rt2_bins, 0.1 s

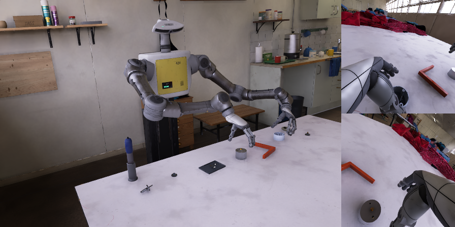R 630 107 875, 1 0 -100, 94 34 1, 104, tips 9 -10 133, 25 112 135, 6 113 135, -11 113 131. L 544 494 826, -3 -70 -71, -100 1 3, 104, tips 9 10 133, 25 -113 135, 7 -113 136, -11 -112 131. Base. Camera 1575 -759 1427, -85 43 -29, 47 88 -7

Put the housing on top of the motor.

0 128 128 128 128 128 128 0 128 128 128 128 128 128 128 128 128 128 128 128 128 128 128 128 128 128 0 128 128 128 128 128 128 128 128 128 128 128 128 128 128 128
